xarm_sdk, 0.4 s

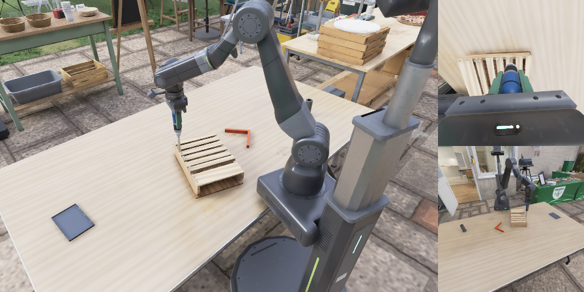R 473 323 992, 0 1 -100, 100 -2 0, 32. Base. Camera -498 633 1645, 71 -36 -61, -46 -89 0
arm.set_servo_cartesian([473.1, 323.2, 992.5, -179.8, -0.7, 89.0])
arm.set_gripper_position(247)
base.move(0.0, 0.0, 0.0)

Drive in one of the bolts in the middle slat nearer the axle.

arm.set_servo_cartesian([472.7, 322.1, 989.2, -179.7, -0.7, 89.0])
arm.set_gripper_position(0)
